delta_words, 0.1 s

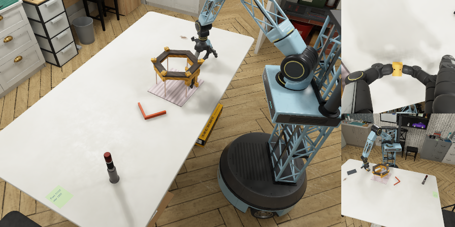R 221 1124 1545, 6 100 2, 77 -6 64, 16, tips 0 -23 158, 30 115 166, 0 17 160, -30 110 167. Base. Camera 1154, 0 73 68, 100 0 0

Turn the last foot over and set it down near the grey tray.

R right 1 down 14 cw 2 close 15t500502499i500503498m500497499r500500500 B500500500
